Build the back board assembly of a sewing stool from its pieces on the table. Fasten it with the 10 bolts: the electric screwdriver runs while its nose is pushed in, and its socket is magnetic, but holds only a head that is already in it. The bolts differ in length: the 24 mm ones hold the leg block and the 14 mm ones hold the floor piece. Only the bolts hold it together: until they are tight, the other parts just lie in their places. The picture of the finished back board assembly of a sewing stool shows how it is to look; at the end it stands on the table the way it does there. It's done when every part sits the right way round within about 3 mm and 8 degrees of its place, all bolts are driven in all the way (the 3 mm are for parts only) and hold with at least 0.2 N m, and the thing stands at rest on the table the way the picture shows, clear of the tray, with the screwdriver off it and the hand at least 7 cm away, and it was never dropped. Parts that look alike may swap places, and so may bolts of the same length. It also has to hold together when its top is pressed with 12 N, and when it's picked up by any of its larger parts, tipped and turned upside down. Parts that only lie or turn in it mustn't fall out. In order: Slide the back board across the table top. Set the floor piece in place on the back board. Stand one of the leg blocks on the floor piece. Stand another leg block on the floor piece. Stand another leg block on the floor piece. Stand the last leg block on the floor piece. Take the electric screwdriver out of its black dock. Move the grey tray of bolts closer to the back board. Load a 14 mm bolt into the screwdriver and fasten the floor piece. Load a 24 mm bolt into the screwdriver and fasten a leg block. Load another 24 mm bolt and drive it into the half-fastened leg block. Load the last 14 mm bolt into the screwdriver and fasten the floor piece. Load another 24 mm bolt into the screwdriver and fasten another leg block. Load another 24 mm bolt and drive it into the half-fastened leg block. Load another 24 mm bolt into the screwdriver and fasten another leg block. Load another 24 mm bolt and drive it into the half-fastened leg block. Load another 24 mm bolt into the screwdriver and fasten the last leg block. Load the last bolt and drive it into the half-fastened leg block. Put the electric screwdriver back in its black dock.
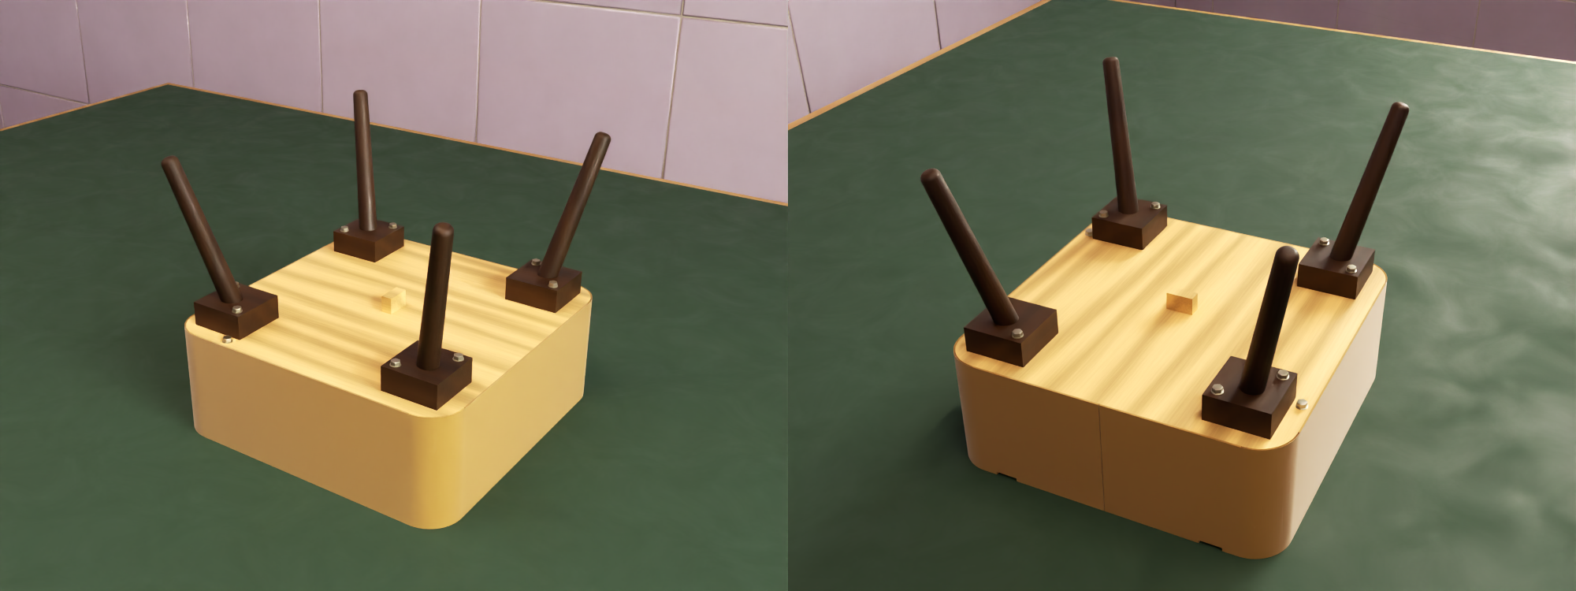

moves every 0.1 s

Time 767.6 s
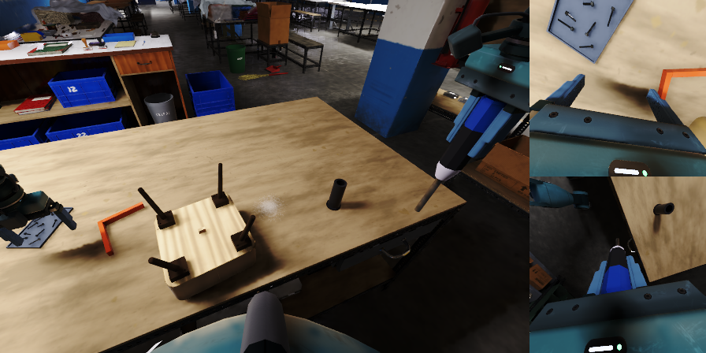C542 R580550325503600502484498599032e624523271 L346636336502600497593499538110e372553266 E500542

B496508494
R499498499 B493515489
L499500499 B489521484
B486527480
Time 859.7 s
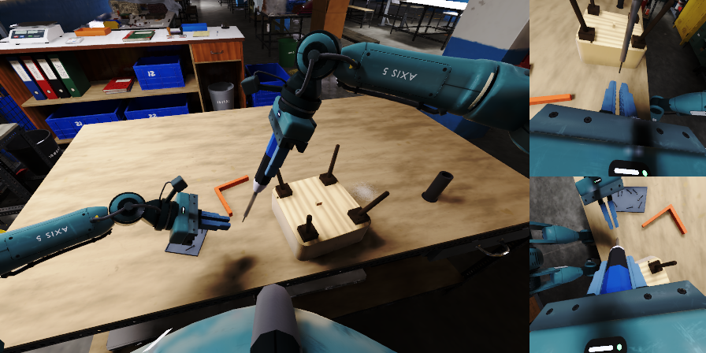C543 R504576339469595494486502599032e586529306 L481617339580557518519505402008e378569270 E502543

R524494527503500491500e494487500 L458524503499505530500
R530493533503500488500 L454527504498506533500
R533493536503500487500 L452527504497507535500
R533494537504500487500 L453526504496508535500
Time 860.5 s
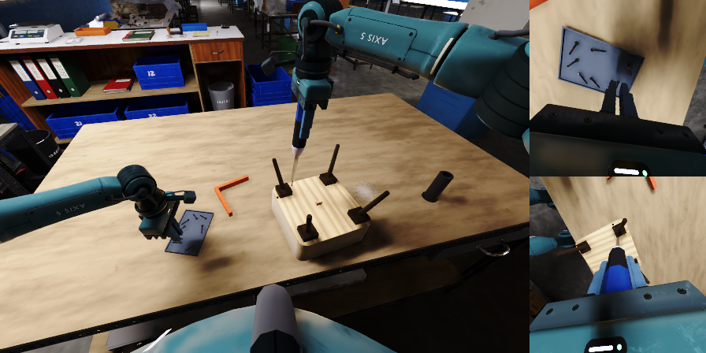C543 R524571368500600501486499599032e570522309 L442641341505600502493502400008e382562282 E502543

R487503515 L488505500498503509500
R490503508 L496502499
R495502503
hold
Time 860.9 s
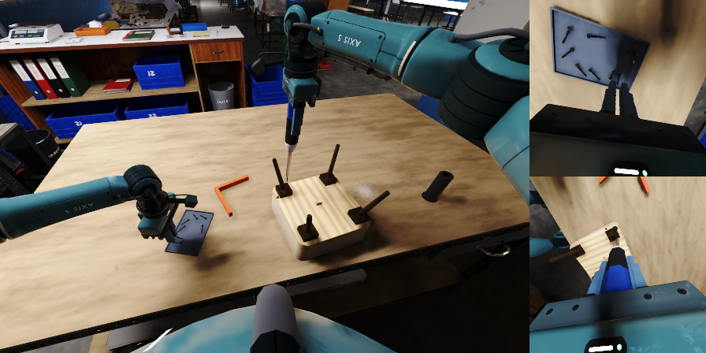C543 R520573372502600502486498599032e562523310 L438643341497600500490500400008e384562283 E502543

hold
R500499500
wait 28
L501502499e501497502
R499501499 L502506498
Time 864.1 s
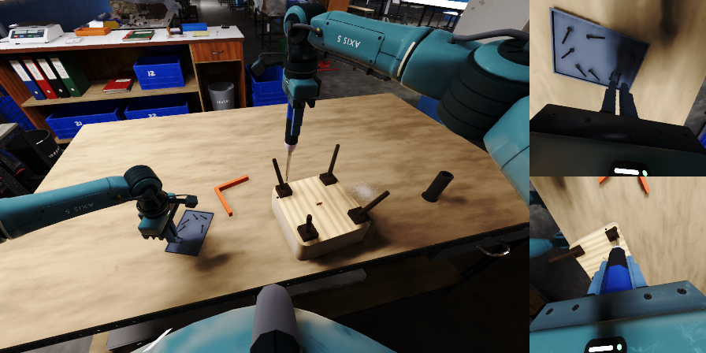C543 R520573372502600502486498599032e562523310 L439644341497600500490500400008e384562283 E502543

R500503499 L503508497
R500503499 L502508497
R500502499 L501506499
R499502499 L500504500
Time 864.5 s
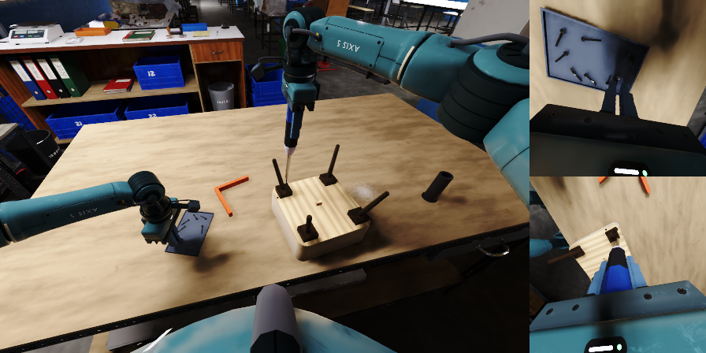C543 R520575372502600502486498599032e563524310 L439647340497600500490500400008e384563284 E502543

R500502500 L500502500
L500501500
R500500500 L500501500
hold
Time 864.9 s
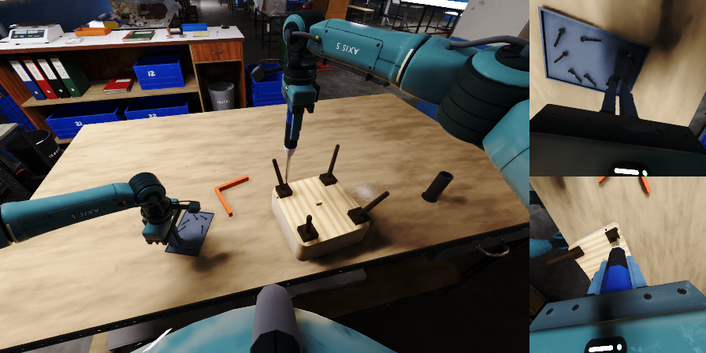C543 R520576372502600502486498599032e563525310 L439648340497600500490500400008e384564284 E502543

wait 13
R500499500
hold
hold
L500501500
R500501500 L500504500
R501502500 L500507499
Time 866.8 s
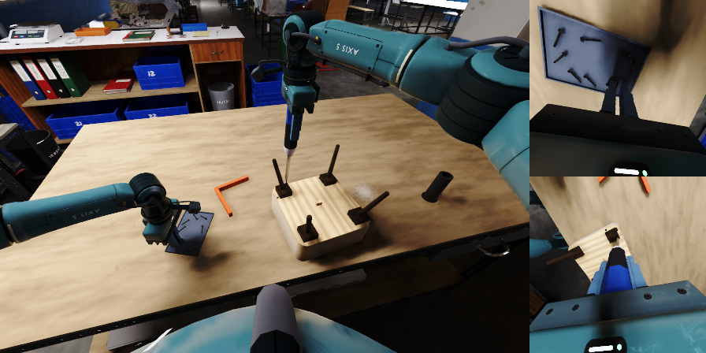C543 R520576372502600502486498599032e563525310 L439649340497600500490500400008e385564284 E502543

R501501500 L500505499
hold
L500502500500500500497
hold
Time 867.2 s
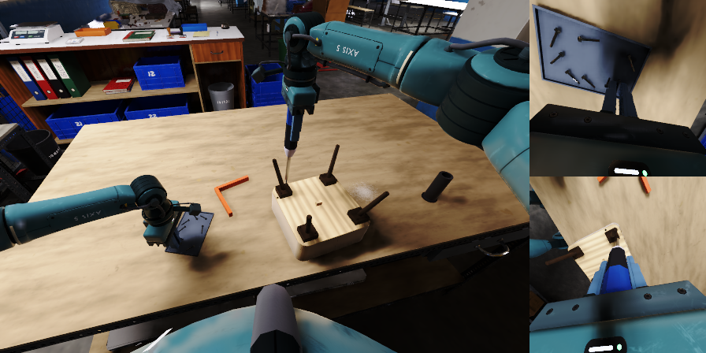C543 R520576372502600503486498599032e563525310 L439650340497600500490500400002e385565284 E502543

hold
hold
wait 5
R500499500
hold
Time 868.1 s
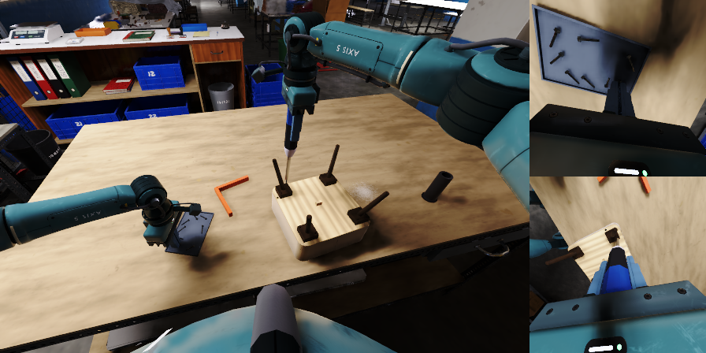C543 R520576372502600503486498599032e563525310 L439650340497600500490500400002e385565284 E502543

R499497500
hold
hold
R500498501
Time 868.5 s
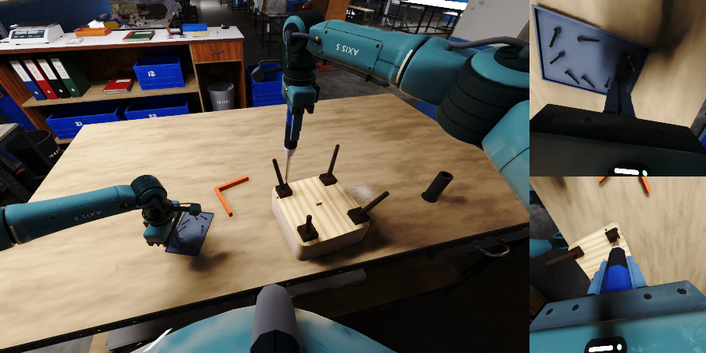C543 R520576372502600502487498599032e563525310 L439650340497600500490500400002e385565284 E502543

hold
hold
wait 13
R500500500
R500503500
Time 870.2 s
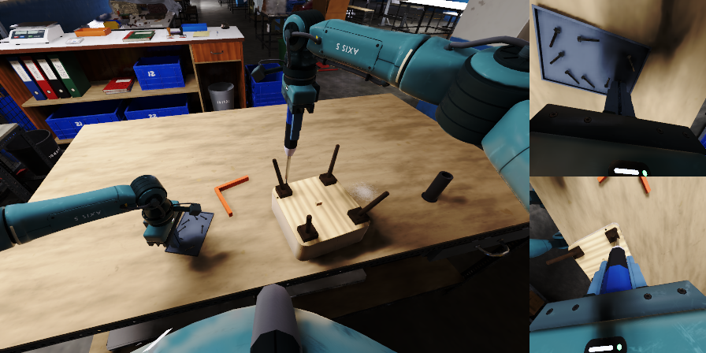C543 R520576372502600502486498599032e563525310 L439650340497600500490500400002e385564284 E502543

R500503500
R500501500
hold
hold
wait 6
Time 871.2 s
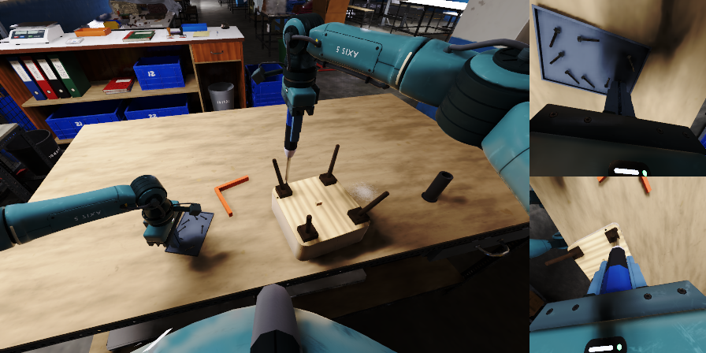C543 R520577372502600503486498599032e563525310 L439650340497600500490500400002e385564284 E502543

R500501500
R500506500
R500510500
R500510500
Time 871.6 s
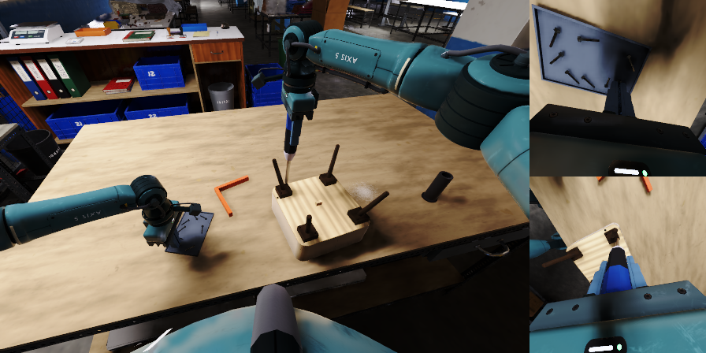C543 R520580372502600503486498599032e563526311 L439650340497600500490500400002e385564284 E502543

R500510500
R500510500
R499512500
R500508501
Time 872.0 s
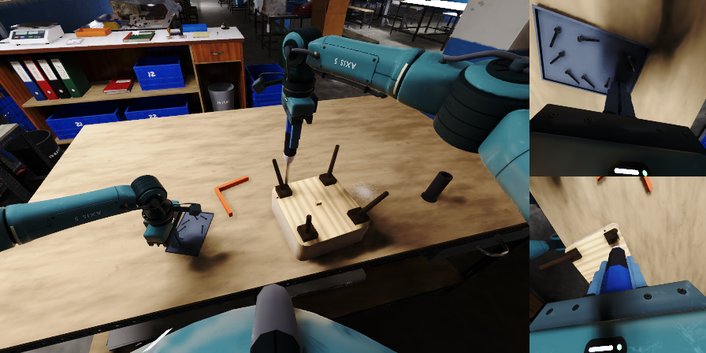C543 R520582372502600503487497599032e564528311 L439650340497600500490500400002e385565284 E502543

hold
R500507500
hold
hold
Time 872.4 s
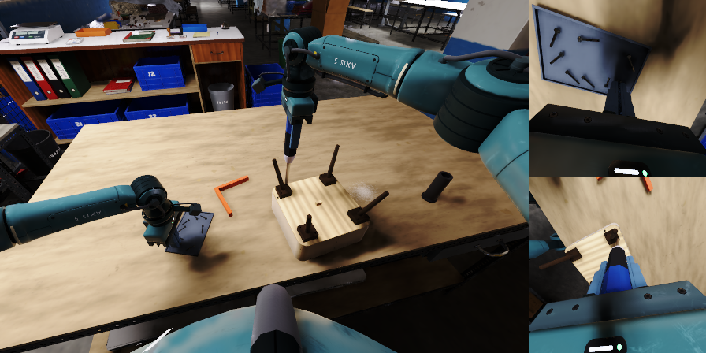C543 R520582372502600503487497599032e564528311 L439650340497600500490500400002e385565284 E502543

hold
hold
hold
hold
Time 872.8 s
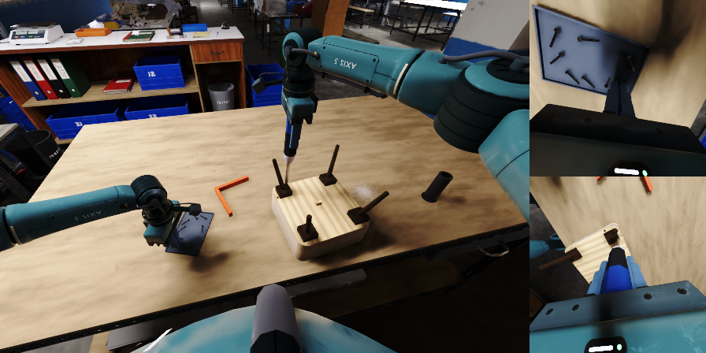C543 R520582372502600503486497599032e564528311 L439650340497600500490500400002e385565284 E502543

hold
hold
hold
R500507500
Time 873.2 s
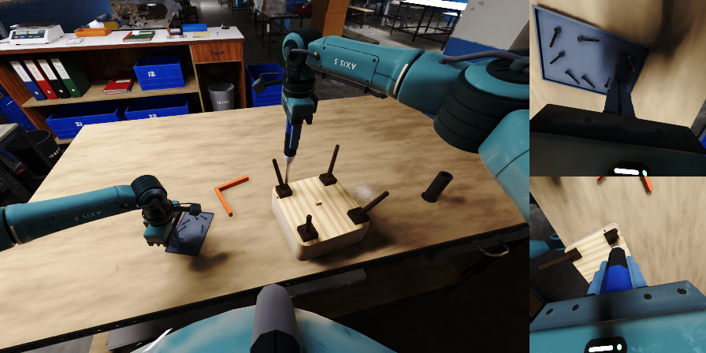C543 R520582372502600503486497599032e564528311 L439650340497600500490500400002e385565284 E502543

hold
hold
hold
hold
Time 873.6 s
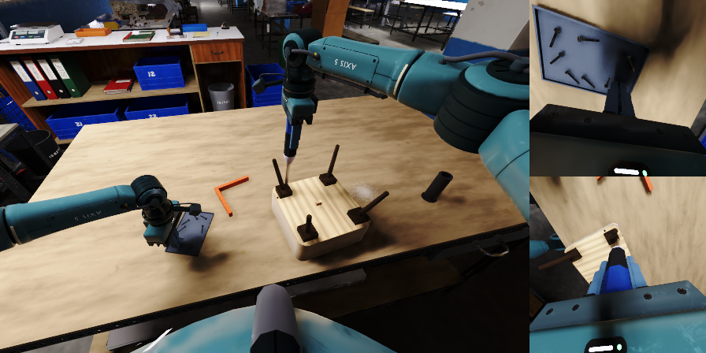C543 R520582372502600503486497599032e564528311 L439650340497600500490500400002e385565284 E502543

hold
hold
R499507500
hold
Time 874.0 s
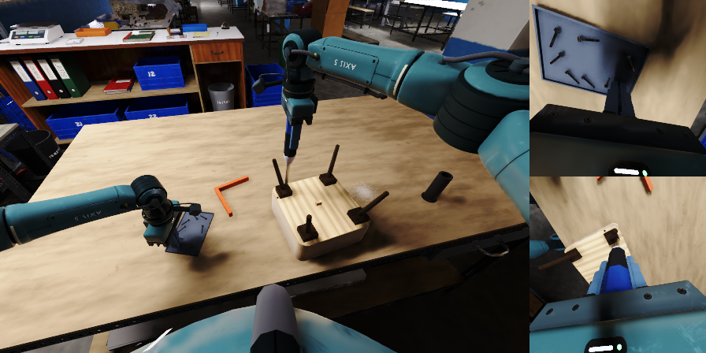C543 R520582372502600503487497599032e564528311 L439650340497600500490500400002e385565284 E502543

hold
hold
hold
hold
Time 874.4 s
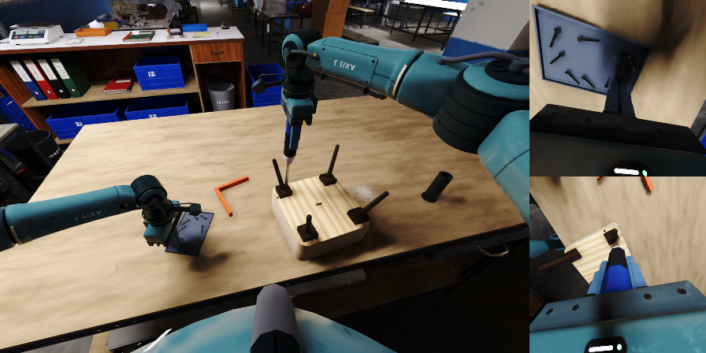C543 R520582372502600503486497599032e564528311 L439650340497600500490500400002e385565284 E502543

hold
R500507500
hold
hold
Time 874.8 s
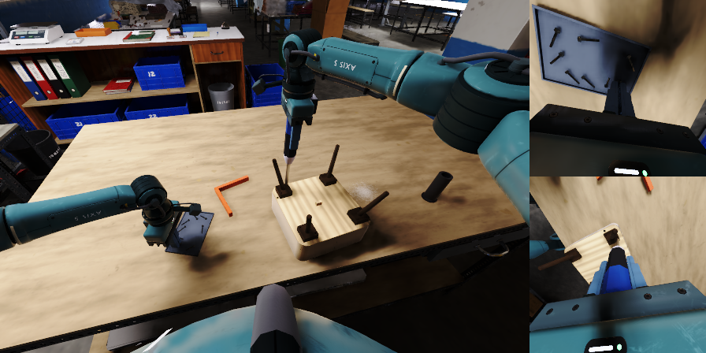C543 R520583372502600503486497599032e564528311 L439650340497600500490500400002e385565284 E502543

hold
hold
hold
hold
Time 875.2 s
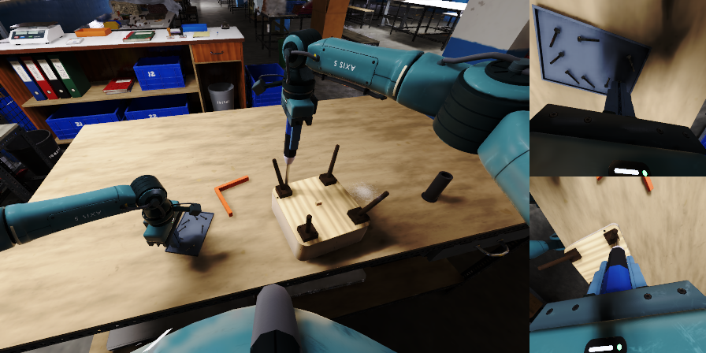C543 R520583372502600503486497599032e564528311 L439650340497600500490500400002e385565284 E502543

R500507500
hold
hold
hold
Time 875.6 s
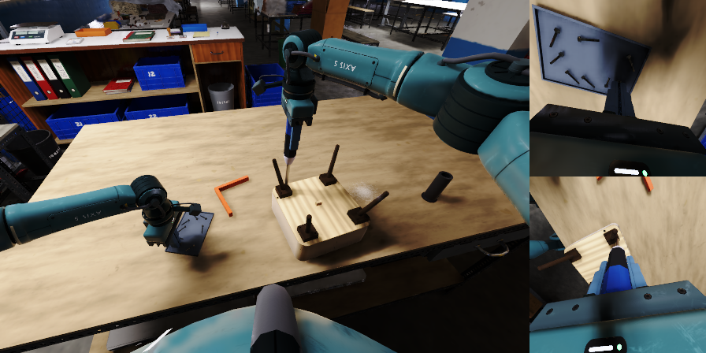C543 R520583372502600503486497599032e564528311 L439650340497600500490500400002e385565284 E502543

hold
hold
hold
R499507500
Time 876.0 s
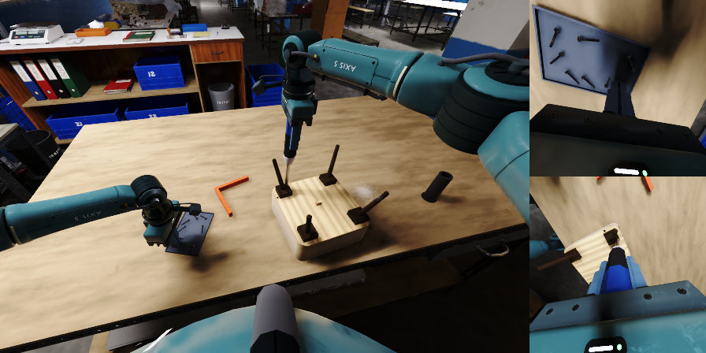C543 R520583372502600503486497599032e564528311 L439650340497600500490500400002e385565284 E502543

hold
hold
hold
hold
